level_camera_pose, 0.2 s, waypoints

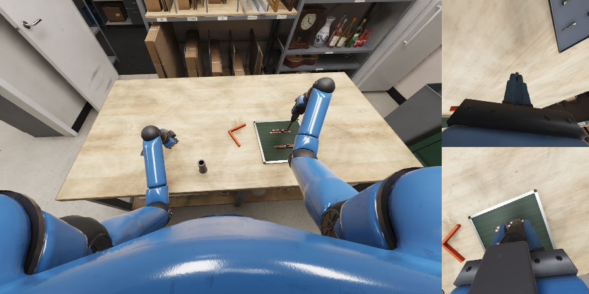R 425 594 591, 4 94 34, 99 -1 -11, 37. L -260 698 462, 14 89 44, -64 -26 73, 2. Base. Camera 773, 0 86 52, 100 0 0
R606648398504594534599499489037 L435674365514589544436474573002 B500500500

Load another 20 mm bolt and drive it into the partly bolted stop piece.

R606649398504594534599500489027 L448672365524584549423485562000
